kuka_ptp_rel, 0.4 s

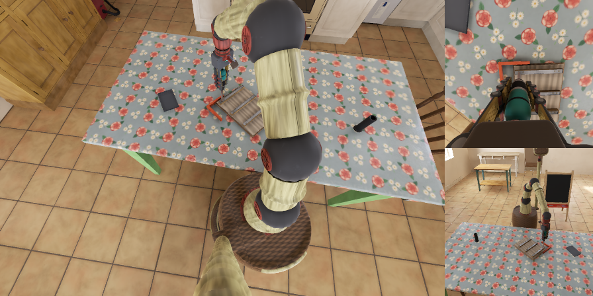R joints 4 22 24 78 1 56 -28, 672 -39 938, 0 1 -100, 41 -91 -1, 34. Torso joints 155. Base. Camera 36 172 1622, 38 -13 -92, -31 -95 0

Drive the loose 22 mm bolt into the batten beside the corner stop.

PTP_REL {A1 -0.03, A2 0.26, A3 0.32, A4 0.12, A5 0.00, A6 -0.67, A7 0.02}
GRIP(0.3)
